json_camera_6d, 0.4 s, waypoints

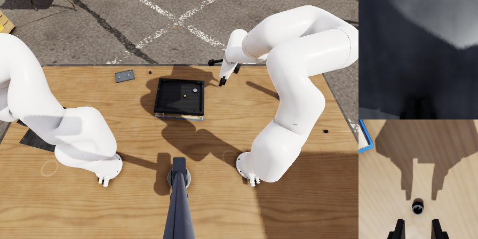R 254 -230 932, 0 45 89, 43 -81 41, 30. L -677 22 840, 0 45 89, 97 21 -11, 7. Head 0 63. Camera 788, 0 -45 -89
{"right": {"position": [0.254, -0.230, 0.932], "rotation": [-0.905, -0.379, 0.192, 0.425, -0.807, 0.409], "gripper": 0.030}, "left": {"position": [-0.677, 0.022, 0.840], "rotation": [0.241, -0.865, 0.441, 0.971, 0.215, -0.109], "gripper": 0.007}, "head": [-0.001, 1.100]}

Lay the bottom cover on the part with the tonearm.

{"right": {"position": [0.254, -0.230, 0.932], "rotation": [-0.905, -0.379, 0.192, 0.425, -0.807, 0.409], "gripper": 0.030}, "left": {"position": [-0.663, 0.005, 0.820], "rotation": [0.266, -0.859, 0.437, 0.964, 0.237, -0.120], "gripper": 0.000}, "head": [-0.003, 1.100]}
